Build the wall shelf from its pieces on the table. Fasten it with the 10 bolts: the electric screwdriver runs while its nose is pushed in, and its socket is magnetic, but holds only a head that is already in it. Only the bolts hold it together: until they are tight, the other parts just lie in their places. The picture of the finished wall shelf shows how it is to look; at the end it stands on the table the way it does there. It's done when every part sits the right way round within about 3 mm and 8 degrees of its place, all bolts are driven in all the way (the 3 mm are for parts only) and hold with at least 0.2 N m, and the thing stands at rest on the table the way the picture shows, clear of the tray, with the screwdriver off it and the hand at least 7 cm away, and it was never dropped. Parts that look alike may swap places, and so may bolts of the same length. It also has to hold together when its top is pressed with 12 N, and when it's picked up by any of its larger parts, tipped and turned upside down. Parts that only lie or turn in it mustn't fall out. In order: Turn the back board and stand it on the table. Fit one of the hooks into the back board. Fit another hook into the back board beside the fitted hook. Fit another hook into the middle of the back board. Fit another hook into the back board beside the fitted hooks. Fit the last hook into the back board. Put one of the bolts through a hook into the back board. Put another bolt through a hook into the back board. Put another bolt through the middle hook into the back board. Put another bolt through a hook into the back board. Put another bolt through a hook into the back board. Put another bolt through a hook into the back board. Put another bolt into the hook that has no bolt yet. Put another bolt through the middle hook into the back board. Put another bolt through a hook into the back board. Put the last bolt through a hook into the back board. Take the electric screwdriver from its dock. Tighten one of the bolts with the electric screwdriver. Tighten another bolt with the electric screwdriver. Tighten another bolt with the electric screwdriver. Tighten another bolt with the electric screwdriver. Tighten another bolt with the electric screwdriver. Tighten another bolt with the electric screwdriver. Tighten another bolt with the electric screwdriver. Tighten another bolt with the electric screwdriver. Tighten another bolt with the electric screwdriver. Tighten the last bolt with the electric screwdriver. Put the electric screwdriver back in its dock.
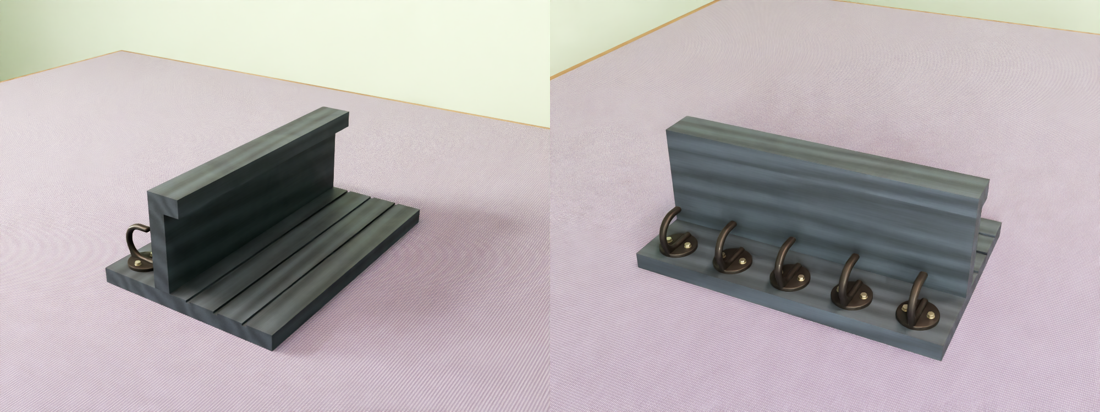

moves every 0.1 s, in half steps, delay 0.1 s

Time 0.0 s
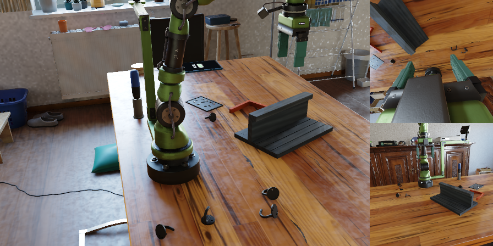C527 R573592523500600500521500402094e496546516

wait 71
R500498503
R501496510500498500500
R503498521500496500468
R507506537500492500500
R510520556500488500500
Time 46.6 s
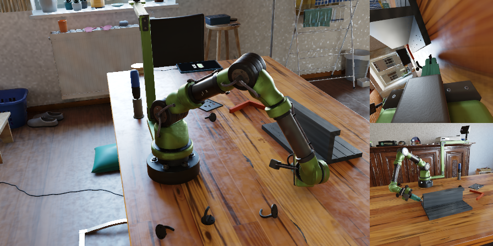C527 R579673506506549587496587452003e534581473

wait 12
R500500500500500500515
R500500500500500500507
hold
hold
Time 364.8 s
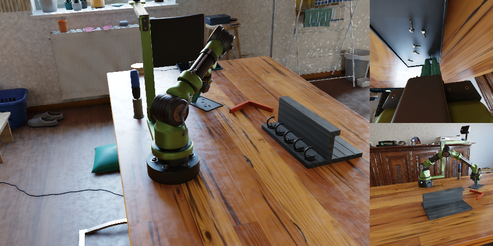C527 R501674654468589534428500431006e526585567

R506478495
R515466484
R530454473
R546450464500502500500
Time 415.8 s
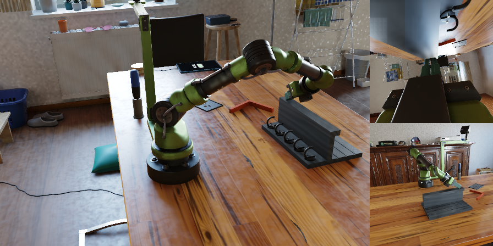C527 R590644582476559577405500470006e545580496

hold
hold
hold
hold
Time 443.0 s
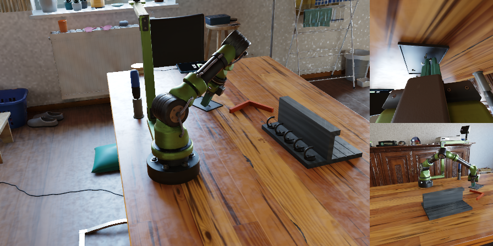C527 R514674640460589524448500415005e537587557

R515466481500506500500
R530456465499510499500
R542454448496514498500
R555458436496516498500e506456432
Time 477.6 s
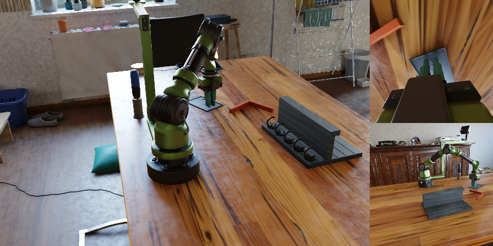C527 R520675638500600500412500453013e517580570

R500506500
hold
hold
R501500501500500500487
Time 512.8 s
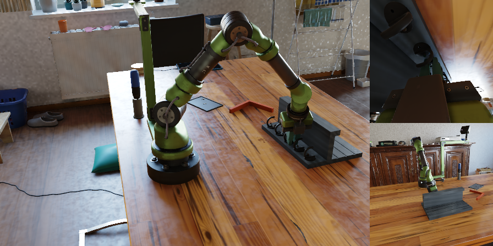C527 R586671543504594534400506494010e531562506

R495468491500498500500
R486462494500494500500
R476460503497488500503
R462464521494480500500
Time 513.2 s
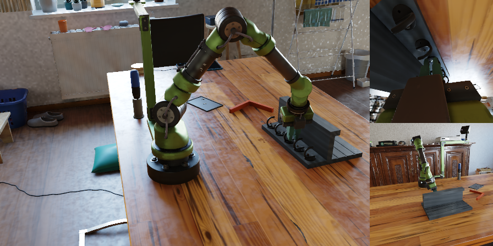C527 R584665542504594534401507493010e526559506

R451472545493470501500
R445484564491464502500
R443494580491462502500
R444502587491462502500e503500530
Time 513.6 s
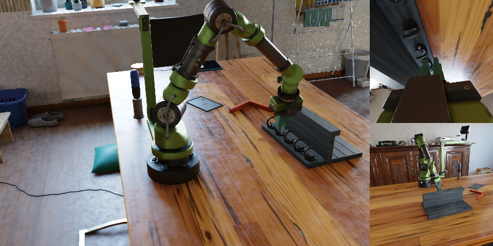C527 R575659550497596529404505473013e520555510

R444506589493460501500
R448506591494460503500
R451508591496460504500
R452508590497460506500
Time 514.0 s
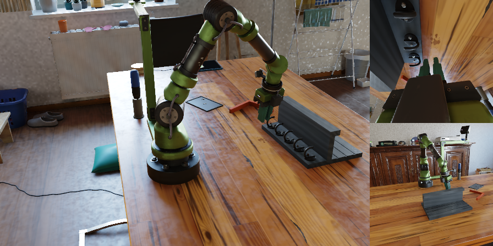C527 R563660569488597521416502446013e522556518

R452508590498460507500
R452508590498460507500
R455510590498460507500
R456512591501462507500
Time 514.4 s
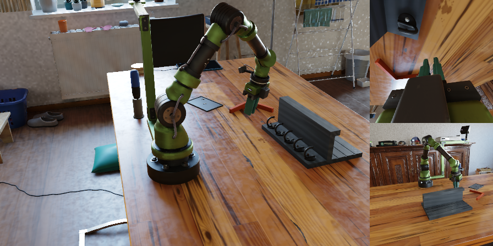C527 R553661588479597514436497423013e528561528

R455514593502462509500e533548560
R455512593502462509500
R458512593504460510500
R459510592504460510500
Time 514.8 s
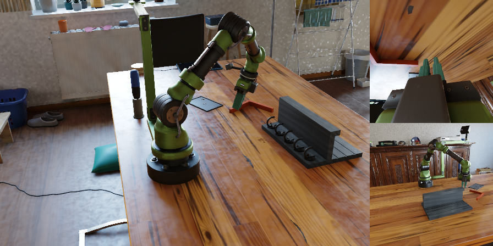C527 R544664608470595507460494408013e534570542

R459512592505462512500
R458514593505464512500
R455518593506464513500
R457518586508466512500
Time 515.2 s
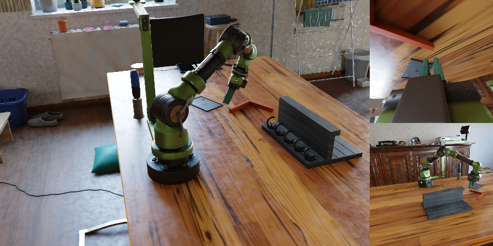C527 R535666627461592499489494401013e535585559

R461520576507470510500
R468518557507478507500
R473514536505486506500
R485506519503494503500
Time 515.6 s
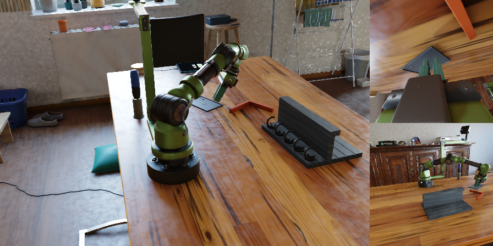C527 R526670643454589493511498401013e528602575

R494504508
hold
hold
hold
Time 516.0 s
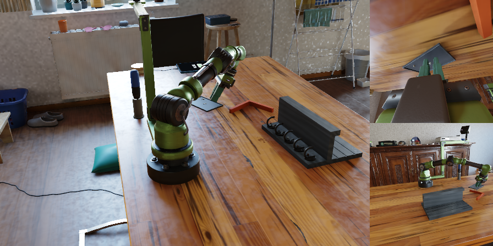C527 R524671646453588493514500401013e526605577

hold
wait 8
R493500501
R483500502
R467500503
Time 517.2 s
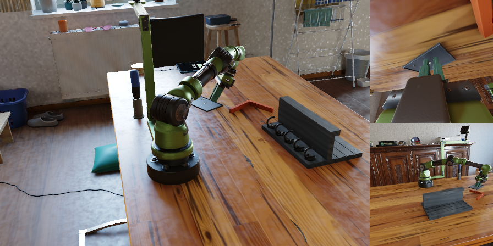C527 R523672646453588493514500401013e527605577

R456500502
R457502501
R469506501e502492496
R482508501
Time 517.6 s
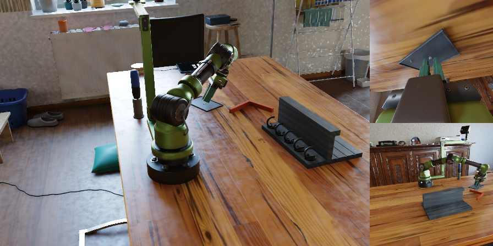C527 R515672646454588493514500401013e525601576

R494512500
R500510500
R500508500
hold
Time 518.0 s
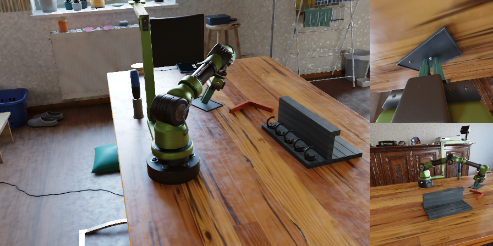C527 R513674646453588493514500401013e526602576

R500502500
R500502500500500500487
hold
hold
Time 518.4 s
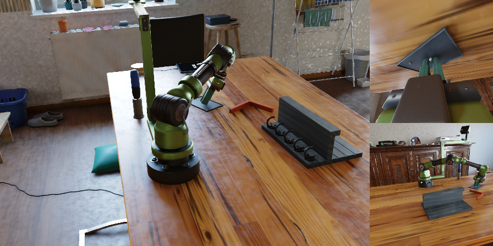C527 R513675646453588493514500401013e526602576

hold
hold
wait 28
R500498500
R500492500500498500500
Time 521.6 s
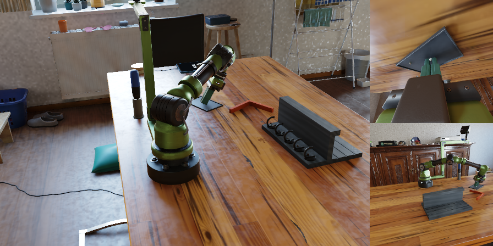C527 R513675646453588493514500401006e526602576

R503484497501496499500
R513472491504490496500
R523460481507480493500
R538452468509466489500
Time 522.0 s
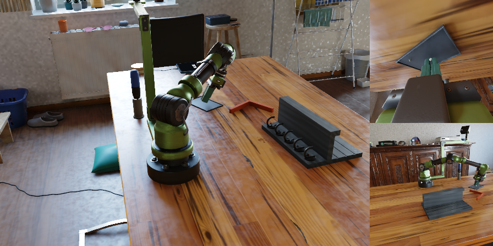C527 R514671645455589493518501402006e526600575

R554448456510454488500
R566452445512448486500
R572456440511444485500
R574458435506442486500
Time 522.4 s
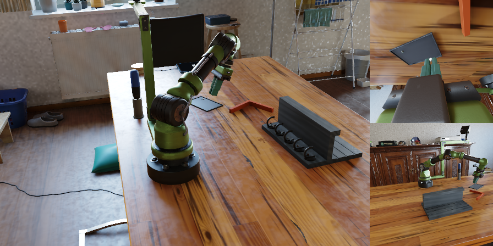C527 R525661637466593489547506412006e528590569

R575462434505442487500
R575464434503442489500
R575466434501442489500e509468459
R577468435498440489500
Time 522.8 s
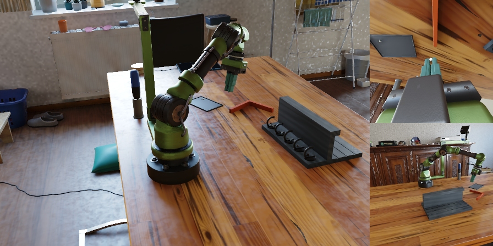C527 R541652623481597482579504439006e530580560

R579472436496440490500
R579474436495440491500
R576476435492440494500
R577476435489442494500
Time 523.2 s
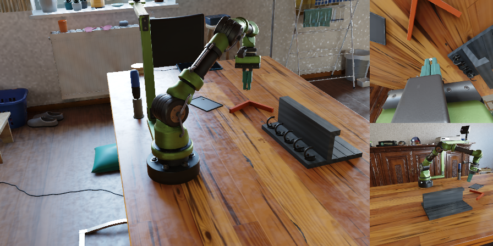C527 R558646609497597475598497479006e531574552

R577478433486442494500
R580480430485442495500
R581486431483442496500
R578492434483446496500e510490466
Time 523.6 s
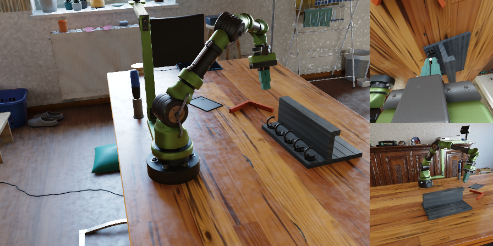C527 R574641594513594469597494522006e531570545

R568502441482450498500
R553512454483460499500
R540520469487472498500
R522522485493484498500
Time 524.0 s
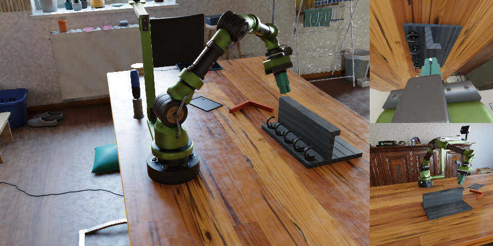C527 R589641582526590464583498556006e533569540

R509520495
R500512500500498500500
hold
hold
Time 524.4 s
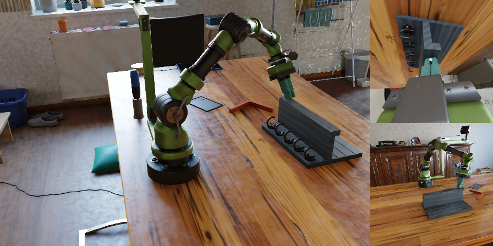C527 R592645580530588463579500562006e534570539

hold
R500500500
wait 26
R500500500500500500515
R500500500500500500507
hold
hold
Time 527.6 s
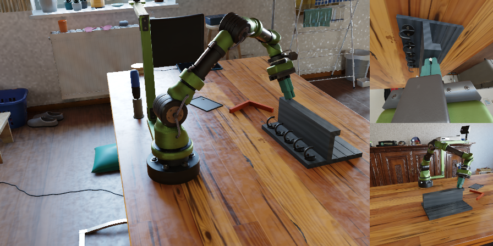C527 R591645580529588463579499562006e534569539

hold
hold
hold
hold
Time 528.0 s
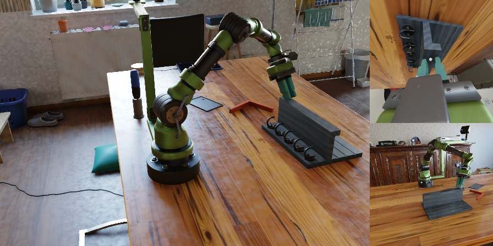C527 R591645580529588463579499562021e534569539

hold
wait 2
R497496503496500498500
R495492507493500495500
R492488512485500489500
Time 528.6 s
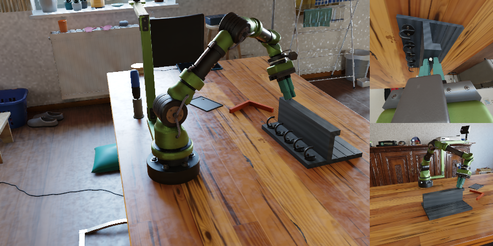C527 R591645580530588462579500562013e534569540

R488486519475500482500
R484488530467502476500
R484488536463502471500
R483492532469500475500
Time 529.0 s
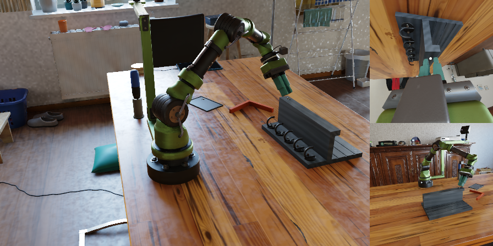C527 R589642584539576449579500561013e530572550

R486496523475500479500
R494500514485500489500
R497500506494500497500
R500500500
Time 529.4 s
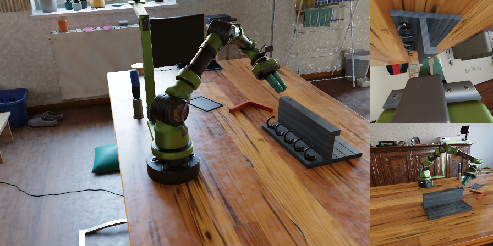C527 R586641590549559436579500561013e525578562

hold
hold
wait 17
R503500494
R508500485
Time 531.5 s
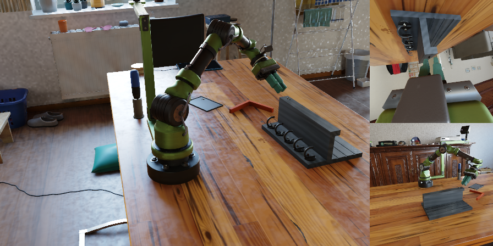C527 R586641590549559436579500561013e525578562

R514500471
R519498461
R520500463e514488474
R515504472
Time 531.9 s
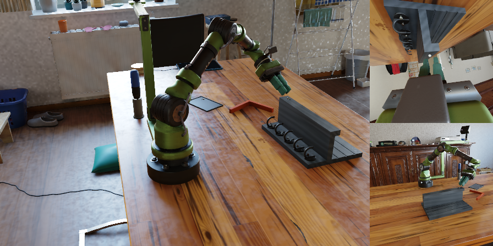C527 R589641583549559436579500561013e527575558

R509508483
R502510493
R501512499
R501510501
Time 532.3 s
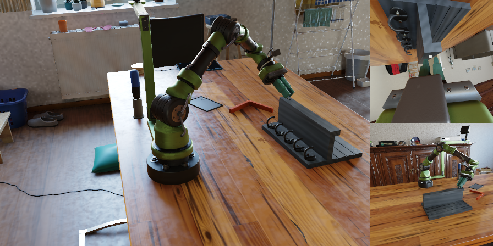C527 R591643580549559436579500561013e528575556

hold
R499502501
R499502501500500500487
hold
R500500500
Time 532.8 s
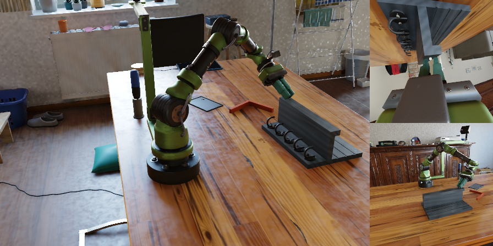C527 R591644581549559436579500561013e529576556

hold
hold
hold
hold
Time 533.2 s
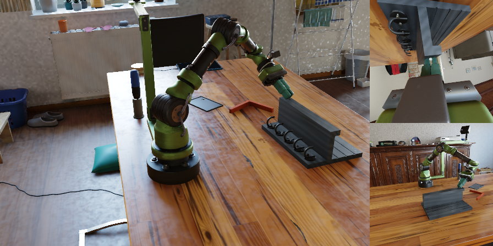C527 R591644581549559436579500561006e529576556

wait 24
R500498500
R500492500
R499482496501500504500
R492472488502504514500
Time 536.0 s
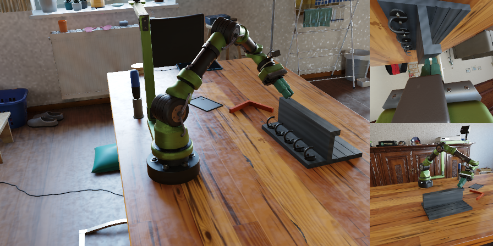C527 R591643580549559436579500561006e529575556

R484468474504508529500
R481472455511510544500
R480482437520514555500
R484496420530518559500
